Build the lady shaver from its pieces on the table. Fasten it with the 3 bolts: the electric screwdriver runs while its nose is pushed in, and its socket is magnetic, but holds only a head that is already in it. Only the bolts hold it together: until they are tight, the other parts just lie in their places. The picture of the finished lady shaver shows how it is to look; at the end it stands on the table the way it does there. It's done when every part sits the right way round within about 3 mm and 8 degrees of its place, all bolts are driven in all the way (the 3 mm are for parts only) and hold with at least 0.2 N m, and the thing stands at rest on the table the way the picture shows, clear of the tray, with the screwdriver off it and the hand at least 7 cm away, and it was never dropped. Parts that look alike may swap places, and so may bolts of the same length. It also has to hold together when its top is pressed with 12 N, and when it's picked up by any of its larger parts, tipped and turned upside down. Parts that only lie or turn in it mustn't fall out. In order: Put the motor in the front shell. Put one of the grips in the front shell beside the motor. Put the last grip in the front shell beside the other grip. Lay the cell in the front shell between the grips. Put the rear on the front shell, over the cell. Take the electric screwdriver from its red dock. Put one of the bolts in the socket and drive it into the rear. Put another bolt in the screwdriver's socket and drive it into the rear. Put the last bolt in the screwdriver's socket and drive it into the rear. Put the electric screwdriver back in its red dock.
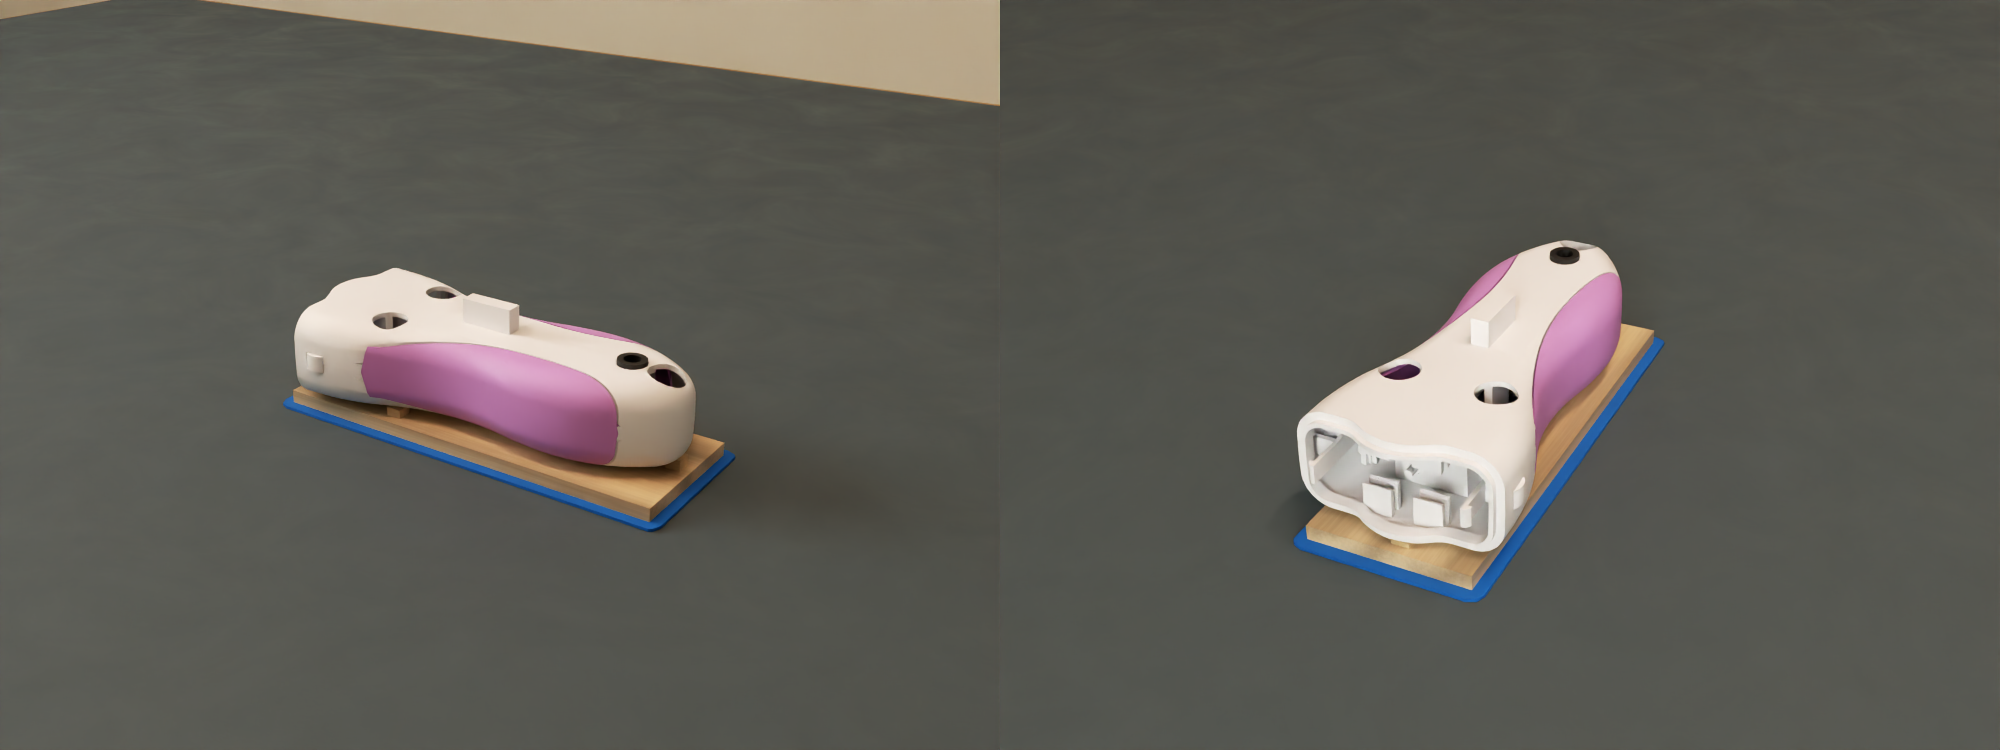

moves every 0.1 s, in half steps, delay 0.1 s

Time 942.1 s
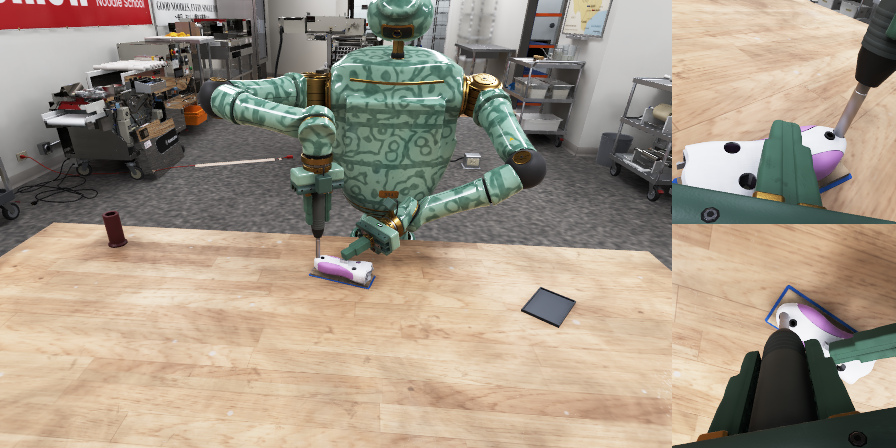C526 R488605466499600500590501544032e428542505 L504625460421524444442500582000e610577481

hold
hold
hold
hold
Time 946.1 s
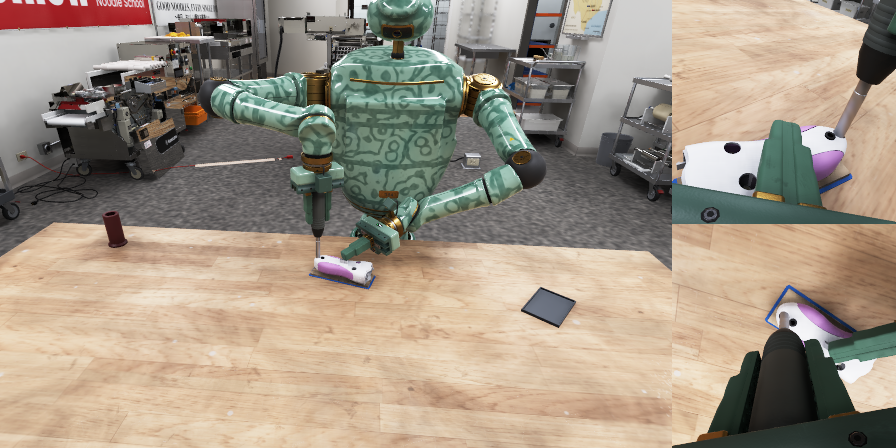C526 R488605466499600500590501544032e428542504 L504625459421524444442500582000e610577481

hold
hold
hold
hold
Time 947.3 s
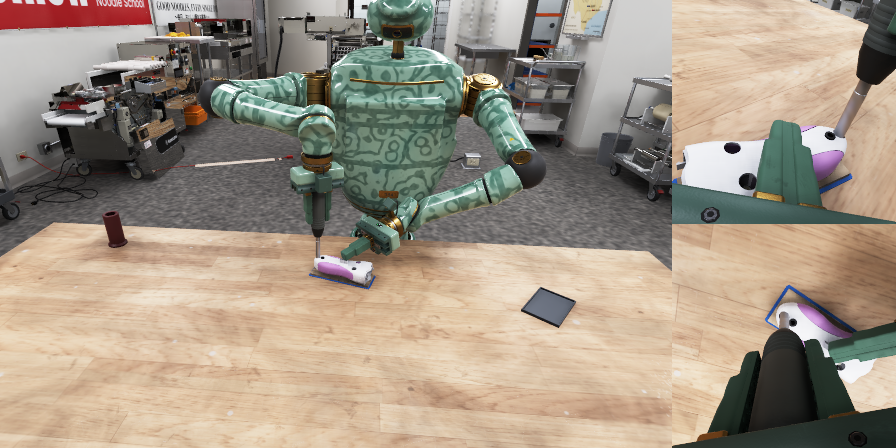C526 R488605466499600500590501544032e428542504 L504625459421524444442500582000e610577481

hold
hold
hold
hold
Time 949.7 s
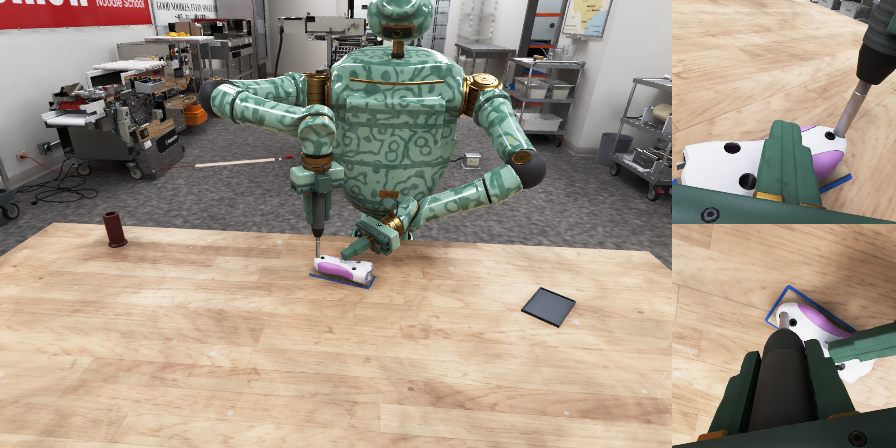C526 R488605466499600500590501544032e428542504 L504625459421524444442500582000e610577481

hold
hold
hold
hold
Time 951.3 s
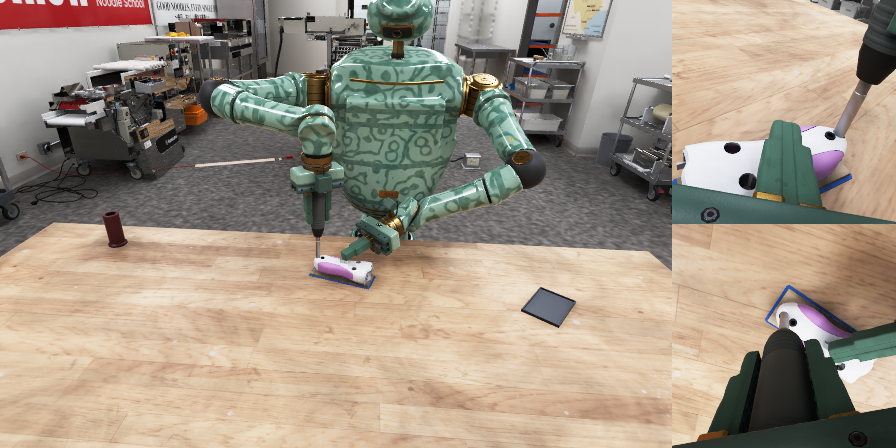C526 R488605466499600500590501544032e428542504 L504625459421524444442500582000e610577481

hold
hold
hold
hold
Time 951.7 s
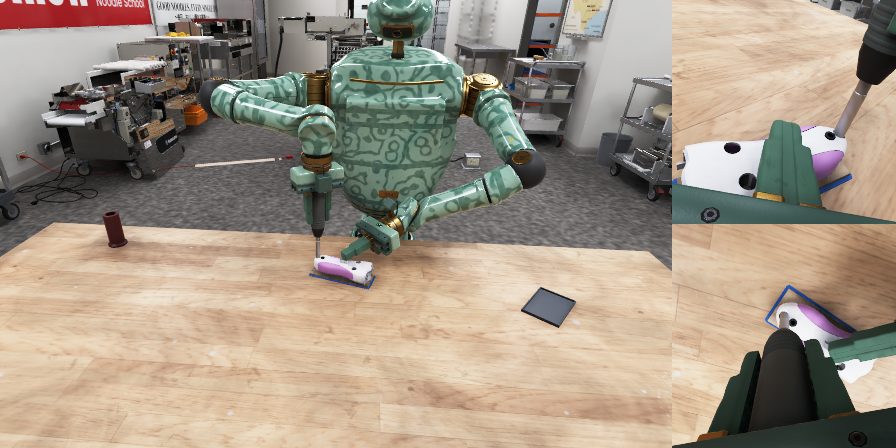C526 R488605466499600500590501544032e428542504 L504625459421524444442500582000e610577481

hold
hold
hold
hold
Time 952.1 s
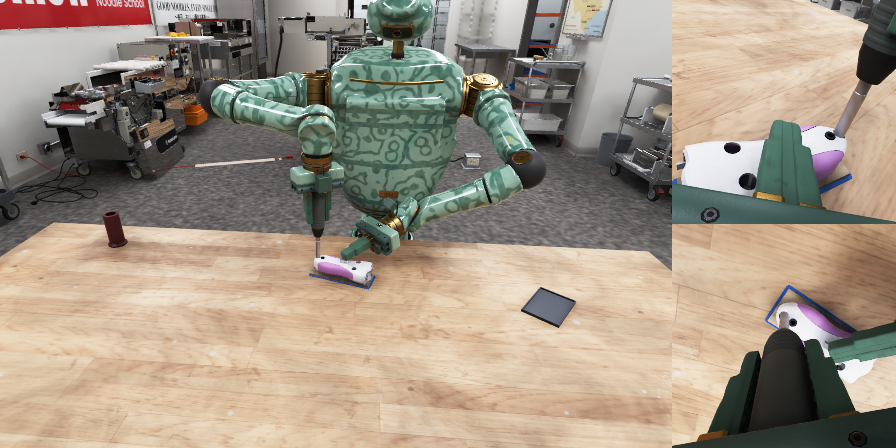C526 R488605466499600500590501544032e428542504 L504625459421524444442500582000e610577481

hold
hold
hold
hold
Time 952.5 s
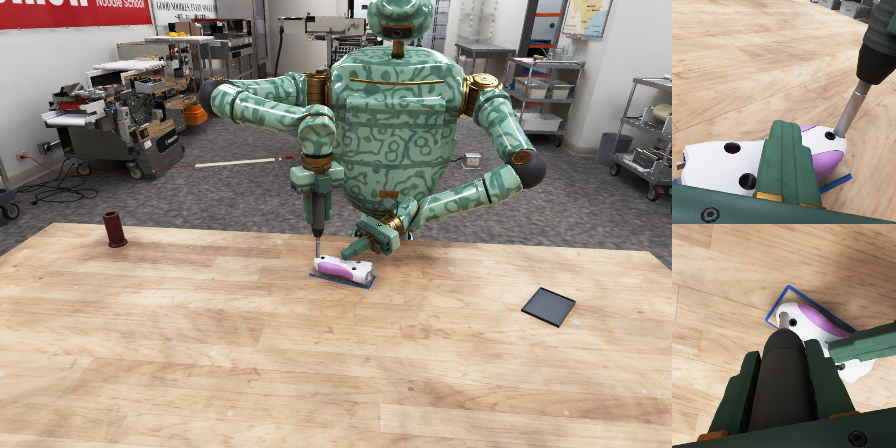C526 R488605466499600500590501544032e428542504 L504625459421524444442500582000e610577481

hold
hold
hold
hold
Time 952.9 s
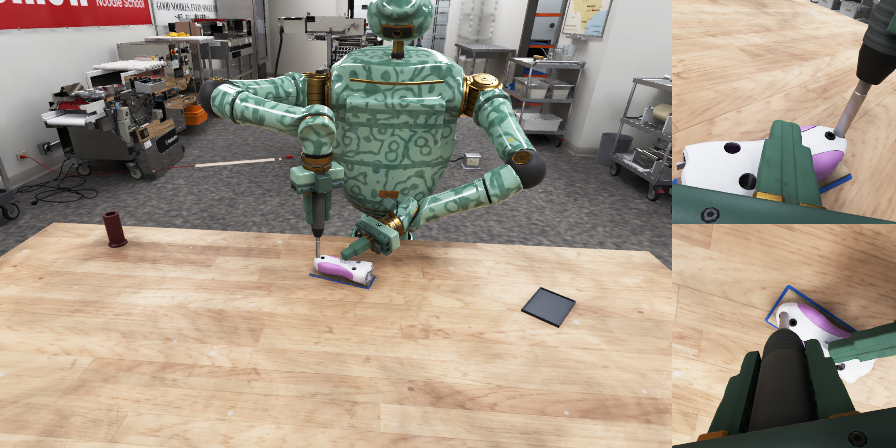C526 R488605466499600500590501544032e428542504 L504625459421524444442500582000e610577481

hold
hold
hold
hold
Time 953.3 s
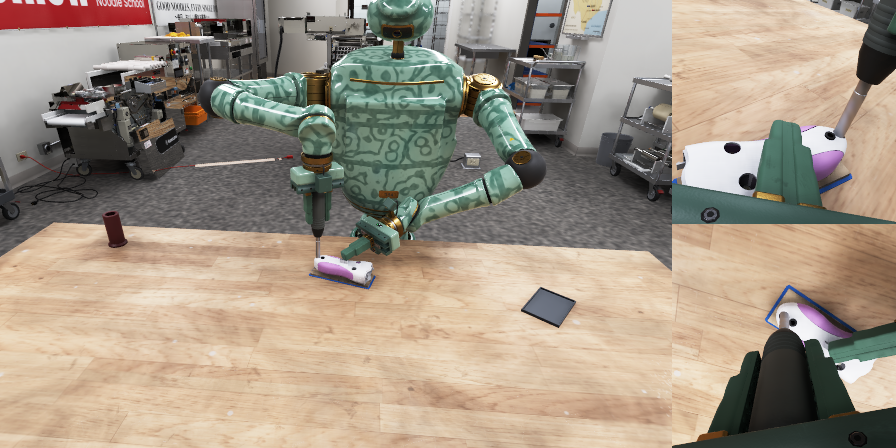C526 R488605466499600500590501544032e428542504 L504625459421524444442500582000e610577481

hold
hold
hold
hold
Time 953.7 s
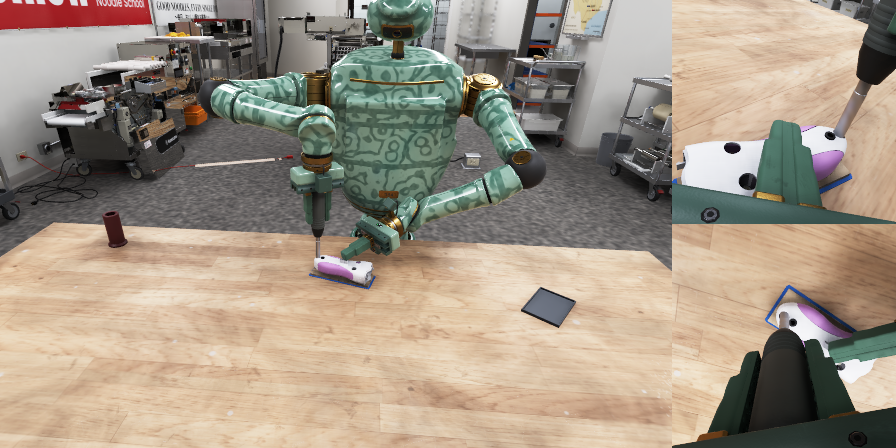C526 R488605466499600500590501544032e428542504 L504625459421524444442500582000e610577481

hold
hold
hold
hold
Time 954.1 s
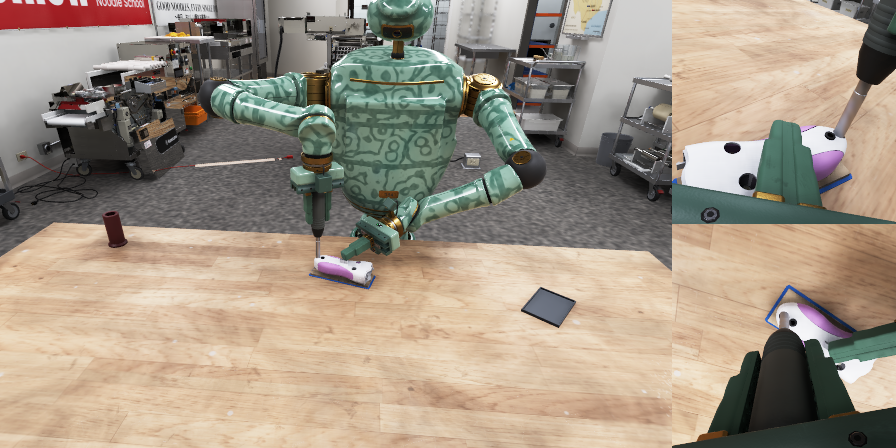C526 R488605466499600500590501544032e428542504 L504625459421524444442500582000e610577481

hold
hold
hold
hold
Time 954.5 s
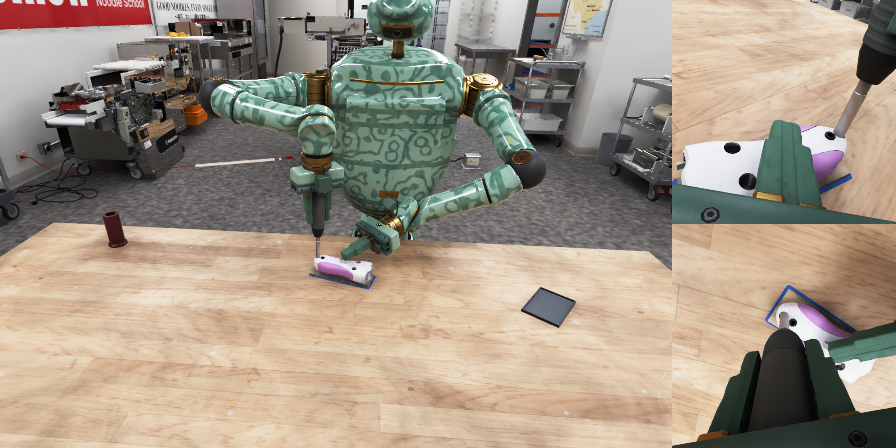C526 R488605466499600500590501544032e428542504 L504625459421524444442500582000e610577481

hold
hold
hold
hold
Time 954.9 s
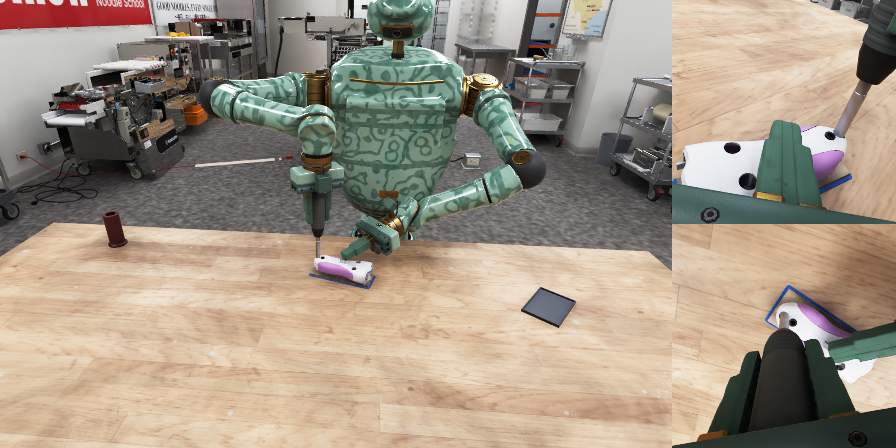C526 R488605466499600500590501544032e428542504 L504625459421524444442500582000e610577481

hold
hold
hold
hold
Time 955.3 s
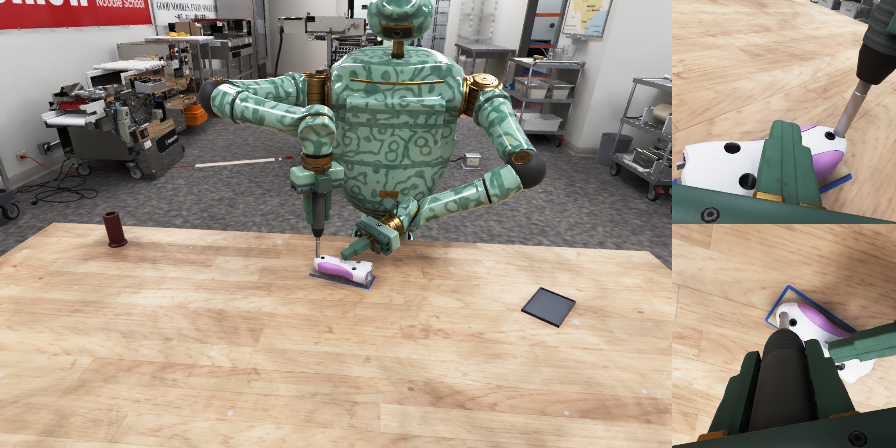C526 R488605466499600500590501544032e428542504 L504625459421524444442500582000e610577481

hold
hold
hold
hold
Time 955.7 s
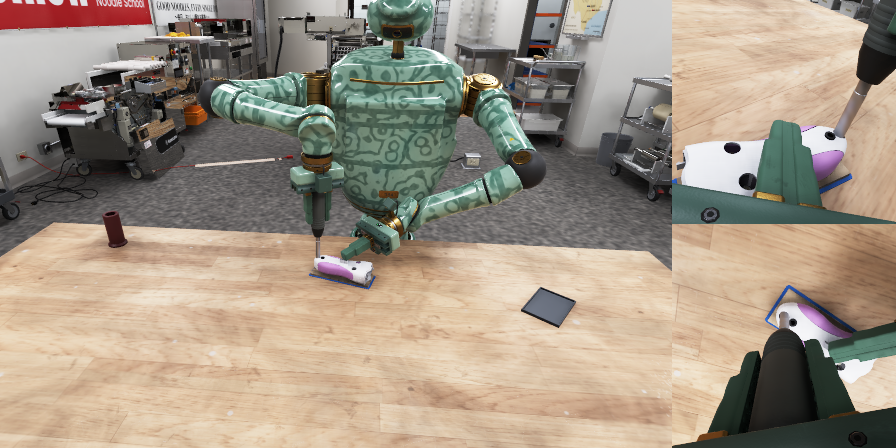C526 R488605466499600500590501544032e428542504 L504625459421524444442500582000e610577481

hold
hold
hold
hold
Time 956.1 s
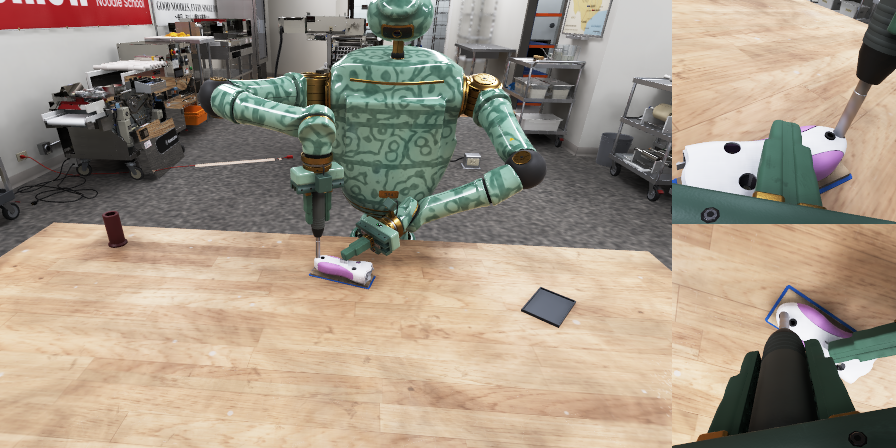C526 R488605466499600500590501544032e428542504 L504625459421524444442500582000e610577481

hold
hold
hold
hold
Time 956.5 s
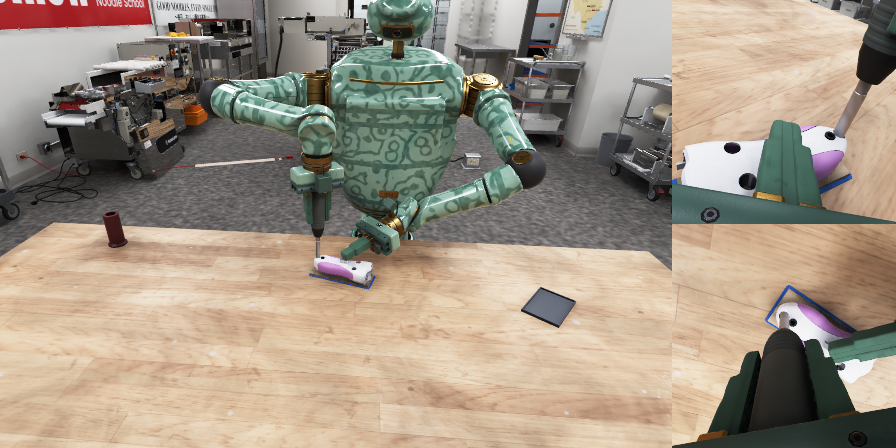C526 R488605466499600500590501544032e428542504 L504625459421524444442500582000e610577481

hold
hold
hold
hold
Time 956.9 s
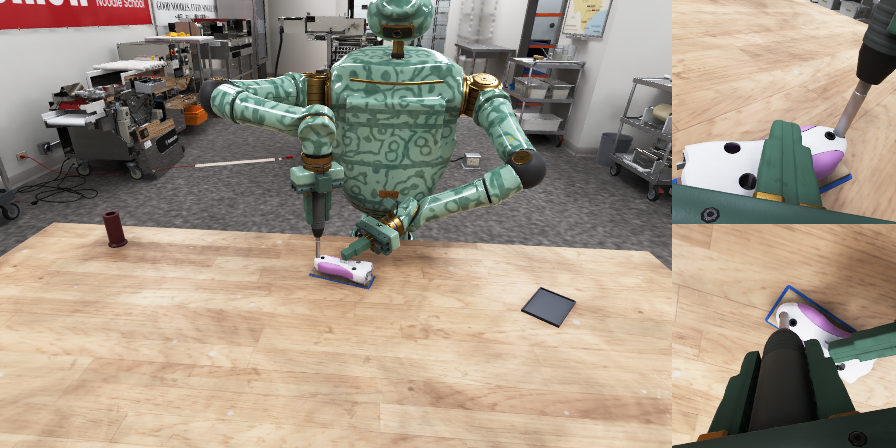C526 R488605466499600500590501544032e428542504 L504625459421524444442500582000e610577481

hold
hold
hold
hold
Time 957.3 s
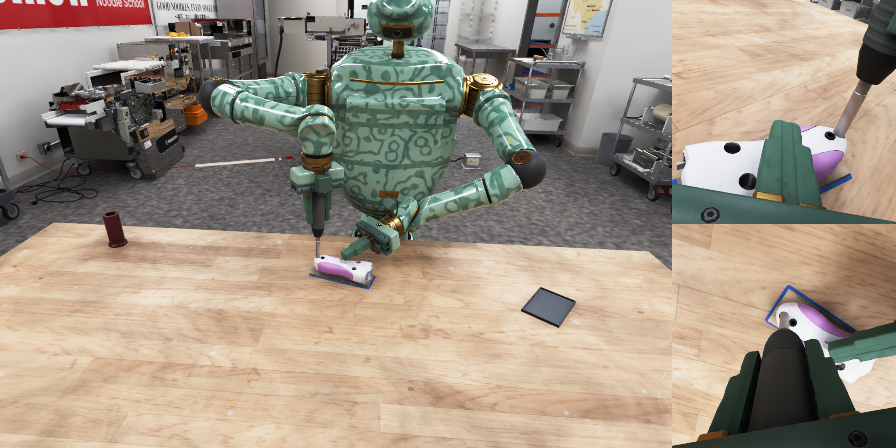C526 R488605466499600500590501544032e428542504 L504625459421524444442500582000e610577481

hold
hold
hold
hold
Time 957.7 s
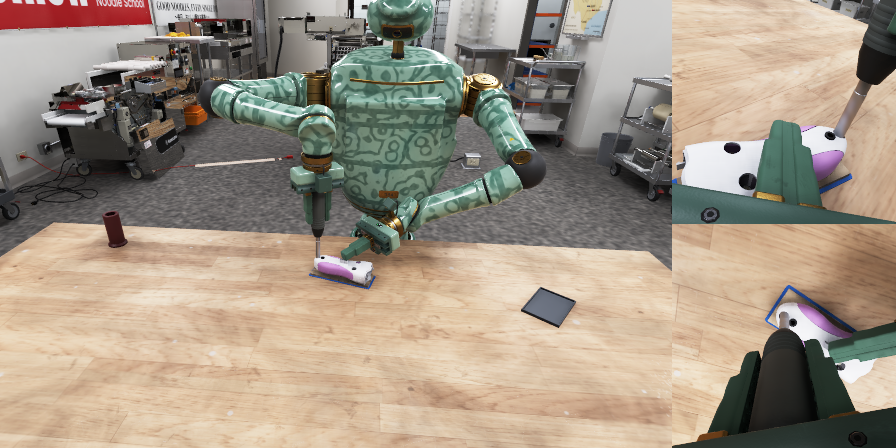C526 R488605466499600500590501544032e428542504 L504625459421524444442500582000e610577481

hold
hold
hold
hold
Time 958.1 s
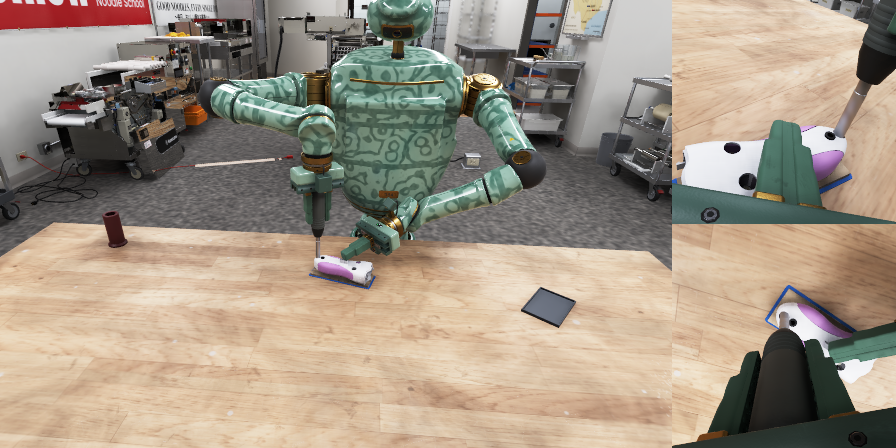C526 R488605466499600500590501544032e428542504 L504625459421524444442500582000e610577481

hold
hold
hold
hold
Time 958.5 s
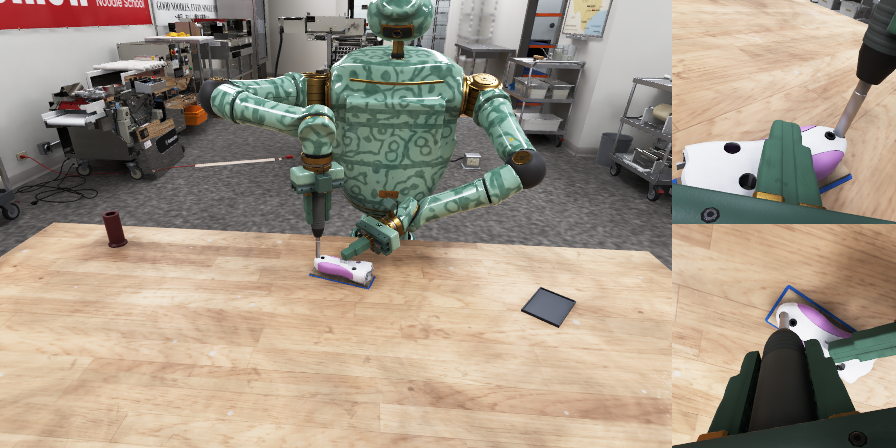C526 R488605466499600500590501544032e428542504 L504625459421524444442500582000e610577481

hold
hold
hold
hold
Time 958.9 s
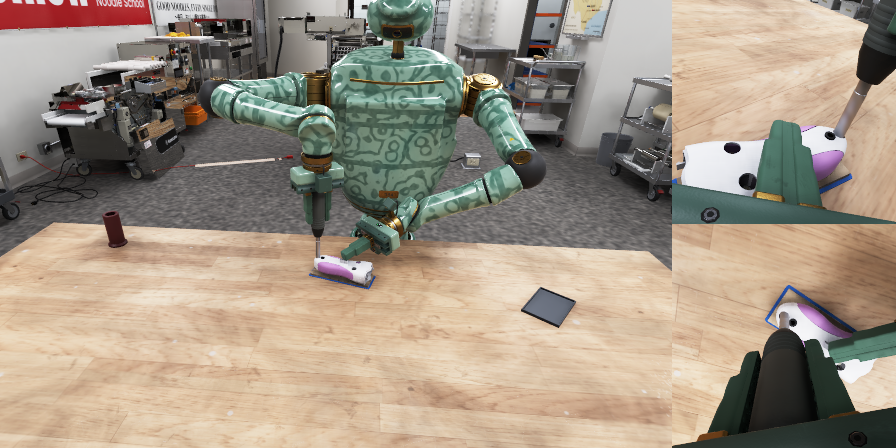C526 R488605466499600500590501544032e428542504 L504625459421524444442500582000e610577481

R500502500 L500500502
R500498500 L500502502
R500492500
R500486500
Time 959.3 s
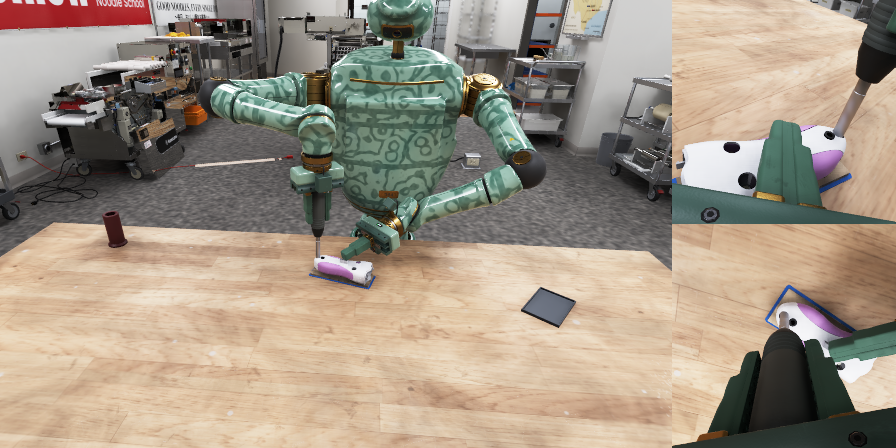C526 R488605466499600500590501544032e428542504 L504625460421523444442500582000e610577481

R500476500
R500468500
R498464500 L508494507
R498458500 L517484513502500500540
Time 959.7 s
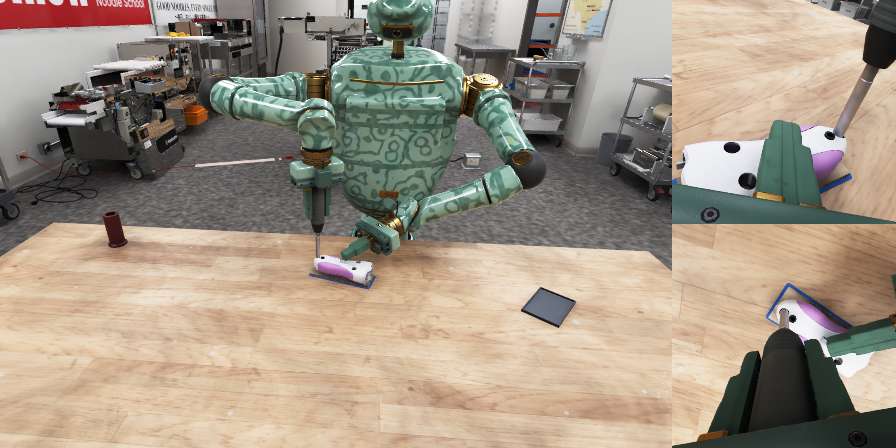C526 R488601466499600500590501544032e428539505 L504625460421523444442500582000e610577481

R483454506 L533470513500500500500
R460454513 L552462512
R432464518 L567470500
R414476520 L578484483
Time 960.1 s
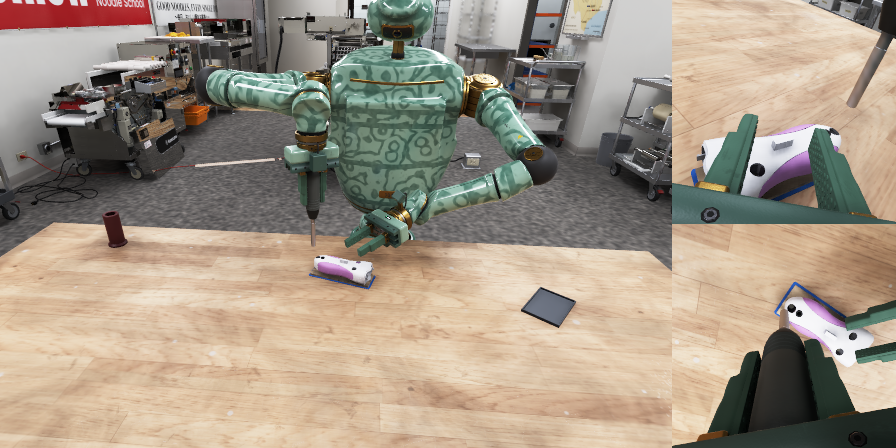C526 R484592466499600500590501544032e425535508 L511620462421524444442500582040e618573481

R407486522500500500500 L584494470e575468517
R405490524 L584498464
R403490525 L586498461
R403490523 L584498462
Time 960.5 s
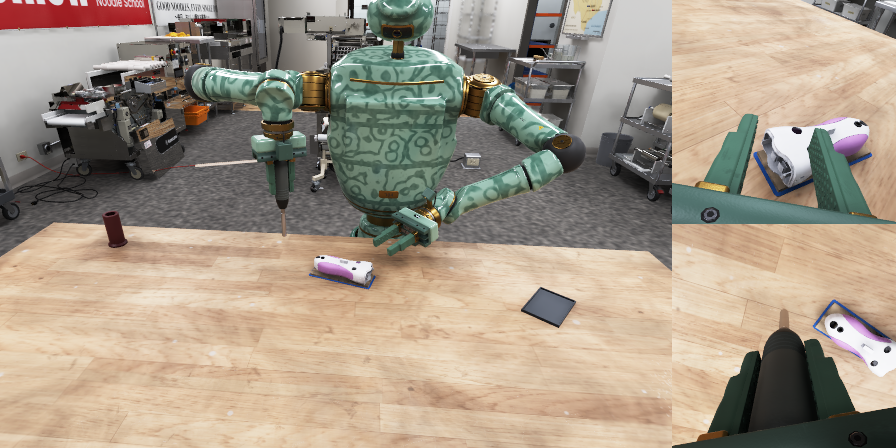C526 R465589471500600499590500544032e414536523 L528618457421524444442500582040e634567485

R402492521 L584498462
R402492521 L580498461e557482535
R405492522 L576496463
R405492522 L573496466
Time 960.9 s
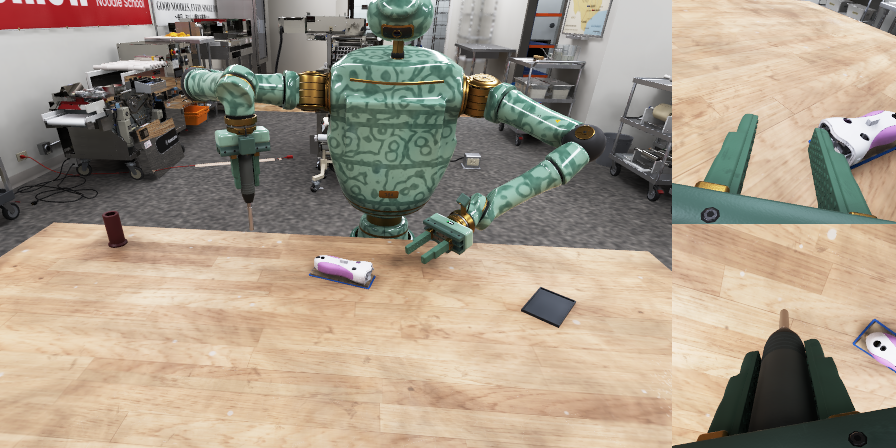C526 R444587475500600499590500544032e407539537 L546617448421524444442500582040e648563492

R403492523 L562496473
R403492525 L543496483
R403490527 L525498491
R403490525
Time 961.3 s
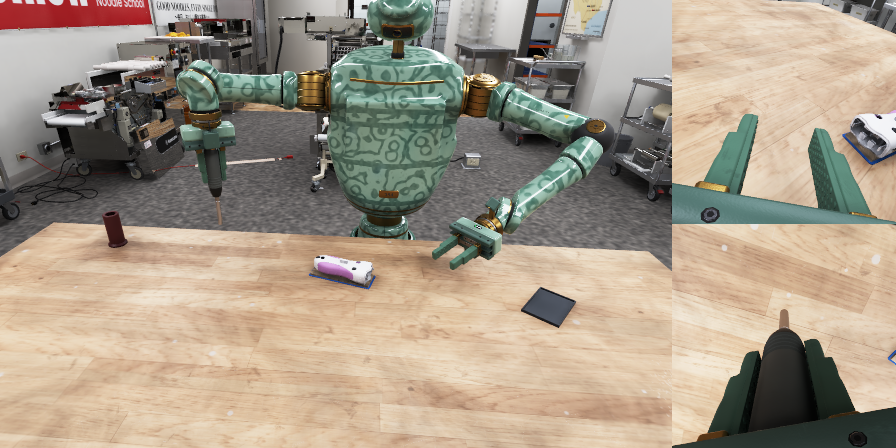C526 R424585480500600499590500544032e403542549 L558617442421524444442500582040e655562499

R403490523
R400492521
R400492521
R400492521
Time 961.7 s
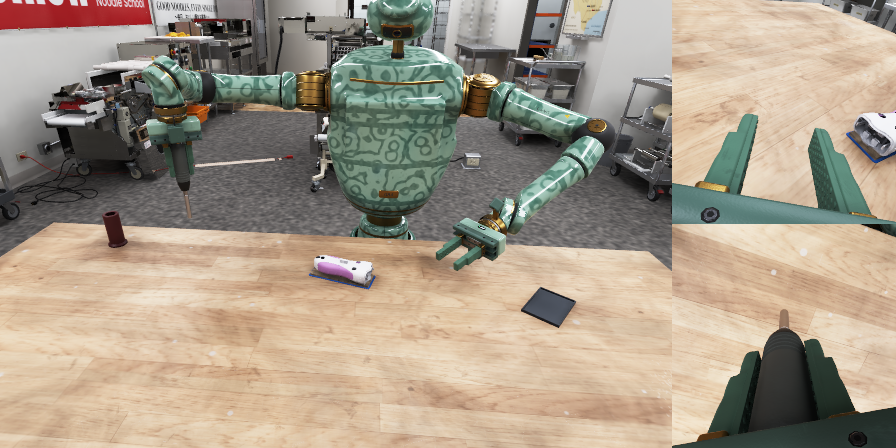C526 R404584485500600500590500544032e402544556 L560617442421524444442500582040e656562500

R405492522
R403490525
R403490523
R404494520
